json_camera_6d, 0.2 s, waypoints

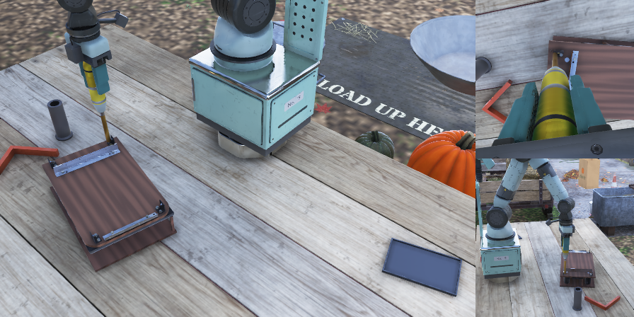R -323 -170 1153, 2 75 66, 75 42 -51, 36. Camera 871, -1 -75 -66
{"arm": {"position": [-0.323, -0.170, 1.153], "rotation": [0.662, -0.501, 0.558, 0.749, 0.424, -0.509], "gripper": 0.036}}

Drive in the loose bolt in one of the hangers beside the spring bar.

{"arm": {"position": [-0.324, -0.171, 1.151], "rotation": [0.662, -0.505, 0.554, 0.750, 0.428, -0.505], "gripper": 0.001}}
